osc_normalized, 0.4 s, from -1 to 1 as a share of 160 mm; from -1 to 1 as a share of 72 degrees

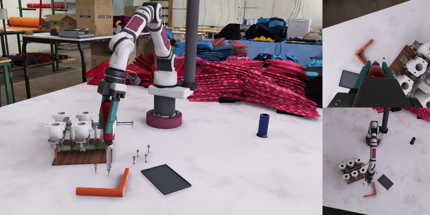R 537 50 169, 24 -11 -97, -41 -91 0, 35. Camera 1215 547 495, -87 -40 -30, -43 90 3

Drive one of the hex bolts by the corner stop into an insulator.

[0.006, 0.003, -0.025, 0.000, 0.000, 0.000, 0.38]
